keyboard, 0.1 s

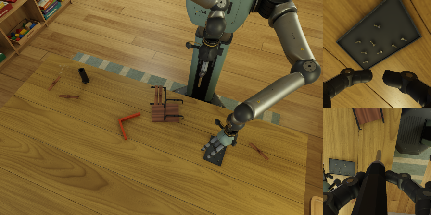R 189 767 693, -4 100 0, 20 1 98, 22, tips 0 -22 144, 23 78 145, 0 17 145, -23 78 145. L 305 1056 434, -2 100 -8, 91 5 40, 12, tips 0 16 128, 23 -100 132, 0 -13 130, -23 -98 133. Base. Camera 1143, 0 85 53, 100 0 0

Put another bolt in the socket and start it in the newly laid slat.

R> x14 L> a2 f7 s1 q7 j1
